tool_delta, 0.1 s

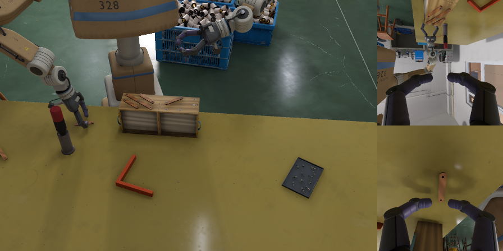R -379 1002 1045, 30 95 6, -18 0 98, 29, tips 0 -23 130, 0 22 130. L -29 682 1067, -92 31 -25, 27 0 -96, 26, tips 0 22 130, 0 -21 131. Base. Camera 1781, 1 70 71, 100 -1 0

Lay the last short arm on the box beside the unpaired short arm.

R499502507500500500495t500503499i500496498 L500500500500500500499t500499500i500500500
